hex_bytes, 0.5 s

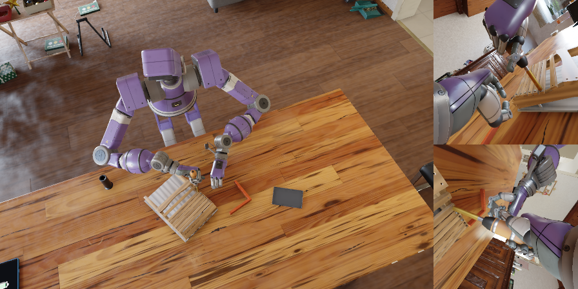R -179 1435 673, 45 37 -81, 86 6 51, 0, tips 66 96 78, 21 32 75, 5 28 62, -11 28 52. L -116 1532 728, -8 89 -45, 16 45 88, 2, tips 18 -34 106, 18 -60 108, 7 -43 74, -10 -40 66. Base. Camera 2397, -6 84 53, 100 7 0

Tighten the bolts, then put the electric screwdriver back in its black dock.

800800800800800800FFF800800800800800800800800800800800800800800800800800800FAA800800800800800800800800800800800800800800800
